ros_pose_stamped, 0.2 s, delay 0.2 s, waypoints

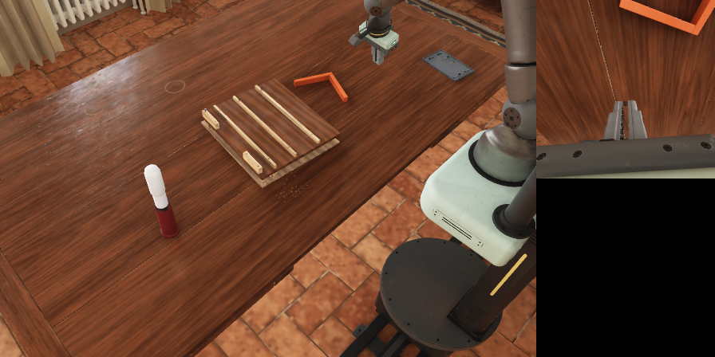R 514 -111 114, 1 -28 -96, 100 -6 3, 6. Base. Camera -113 934 963, 47 -43 -77, -68 -73 0
pose: {position: {x: 0.5137, y: -0.1114, z: 0.1141}, orientation: {x: 0.721, y: 0.678, z: -0.093, w: 0.107}}
gripper: {position: 0.0060}
base: {forward: 0.0000, left: 0.0000, turn_left: 0.000}

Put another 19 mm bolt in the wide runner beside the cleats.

pose: {position: {x: 0.5367, y: -0.0630, z: 0.1164}, orientation: {x: 0.726, y: 0.681, z: -0.056, w: 0.074}}
gripper: {position: 0.0000}
base: {forward: 0.0000, left: 0.0006, turn_left: 0.000}
